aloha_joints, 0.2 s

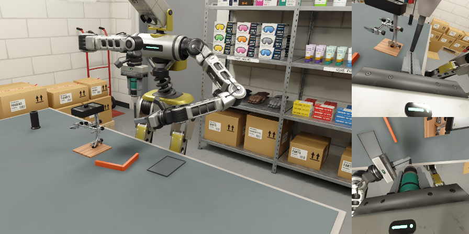R joints 95 0 -87 87 -85 93 -93, 384 81 263, 1 0 -100, 0 -100 0, 34. L joints 20 52 -46 102 -53 47 -87, 383 92 134, 8 -96 -28, -100 -9 0, 2. Torso joints 433. Base. Camera 1419 835 595, -83 -44 -33, -48 88 2
[0.358, 0.910, -0.795, 1.782, -0.922, 0.827, -1.518, 0.02, 1.659, 0.006, -1.522, 1.517, -1.491, 1.626, -1.626, 0.31, 0.433, 0.000, 0.000, 0.000]

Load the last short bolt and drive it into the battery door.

[0.355, 0.910, -0.790, 1.783, -0.914, 0.829, -1.523, 0.00, 1.648, 0.005, -1.534, 1.519, -1.503, 1.616, -1.624, 0.00, 0.433, 0.000, 0.000, 0.000]
